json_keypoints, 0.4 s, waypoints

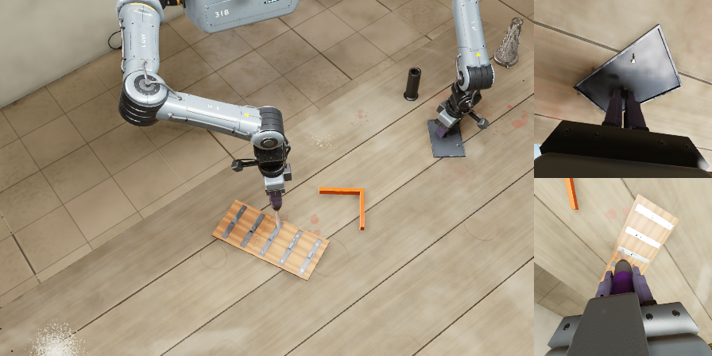R 445 -58 176, 0 1 -100, 99 -17 0, 33. L 283 524 20, -18 -9 -98, 46 -89 0, 10. Base. Camera 1356 -250 1563, -57 11 -81, 28 96 -7
{"right": {"points": [444.7, -59.1, 296.1, 418.3, -53.6, 176.1, 470.9, -62.7, 176.0]}, "left": {"points": [305.4, 534.9, 137.7, 290.2, 510.1, 20.3, 276.2, 537.0, 20.3]}, "base": [0.0, 0.0, 0.000]}

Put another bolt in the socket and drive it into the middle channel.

{"right": {"points": [445.5, -58.1, 295.5, 435.6, -55.5, 175.6, 455.3, -58.9, 175.5]}, "left": {"points": [305.3, 534.9, 136.7, 290.2, 510.1, 19.3, 276.2, 537.0, 19.3]}, "base": [0.1, 0.0, 0.000]}
